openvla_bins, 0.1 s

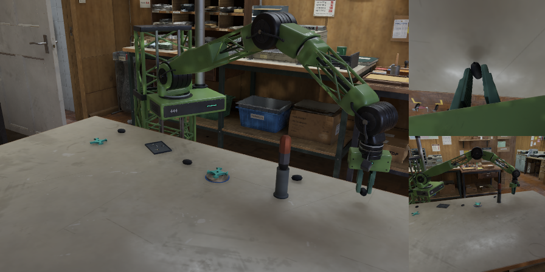R 488 175 1156, 0 93 37, -97 -9 23, 20. Base. Camera 599, 0 -94 -35

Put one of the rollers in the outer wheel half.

118 120 133 128 122 127 33 128 128 128
